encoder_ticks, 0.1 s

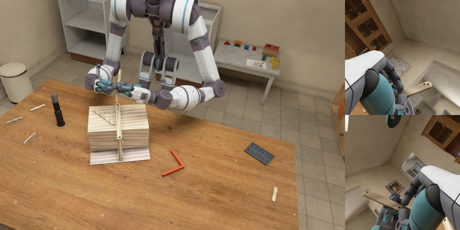R joints 17 12 -9 118 100 -37 2, 578 2 329, 2 100 8, 92 -5 38, 0, tips 24 42 133, 27 72 136, 9 53 85. L joints 25 31 -23 117 131 -24 -15, 567 0 350, -10 -99 10, -91 5 -40, 2, tips 24 -42 133, 27 -71 136, 9 -56 79. Torso joints 517. Base. Camera 1588 532 1150, -74 -17 -65, -29 95 8
2236,2189,1949,3388,3184,1629,2070,0,24,42,133,27,72,136,9,53,85,2327,2405,1782,3380,3536,1770,1874,2,24,-42,133,27,-71,136,9,-56,79,517,0,0,2048

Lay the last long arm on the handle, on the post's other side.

2236,2188,1949,3388,3184,1629,2070,0,25,49,130,28,65,132,9,53,81,2327,2405,1782,3380,3536,1769,1874,3,24,-41,133,27,-72,136,9,-56,79,517,0,0,2048
